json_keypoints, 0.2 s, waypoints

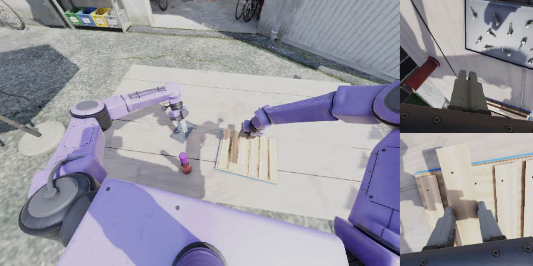R 510 -139 842, 11 12 -99, 2 -99 -12, 37. L 470 189 845, -49 -33 -80, 84 -41 -35, 4. Base. Camera 115 16 1468, 49 11 -86, 22 -97 0
{"right": {"points": [496.1, -154.1, 960.4, 509.2, -111.0, 845.6, 510.1, -167.6, 838.6]}, "left": {"points": [529.0, 228.3, 941.2, 479.9, 183.7, 840.5, 459.6, 193.5, 848.9]}, "base": [0.0, 0.0, 0.000]}

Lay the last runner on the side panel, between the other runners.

{"right": {"points": [481.7, -159.0, 922.3, 481.6, -148.3, 802.4, 481.2, -168.4, 802.2]}, "left": {"points": [496.8, 217.2, 934.7, 472.3, 188.9, 819.9, 450.1, 203.7, 824.2]}, "base": [0.0, 0.0, 0.001]}
